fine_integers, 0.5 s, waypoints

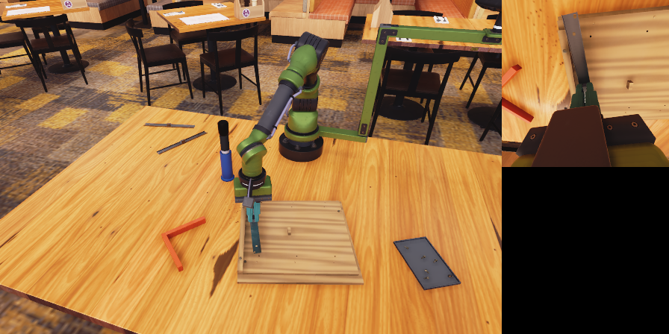R 456 -44 68, 0 0 -100, -39 92 0, 7. Camera 1059 164 720, -75 -26 -60, -31 95 -2
45560,-4420,6759,-6204,30773,-21,682

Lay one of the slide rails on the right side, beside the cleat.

45628,-2715,4242,-4628,31061,-23,12
